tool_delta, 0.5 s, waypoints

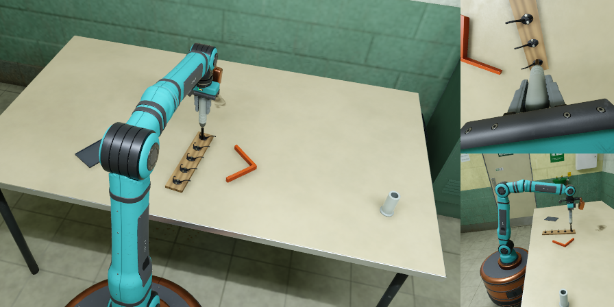R -45 1033 1262, 1 100 1, -94 0 34, 30. Base. Camera 1199, 4 71 71, 100 -5 0

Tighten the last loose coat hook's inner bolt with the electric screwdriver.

R500500505500500500471
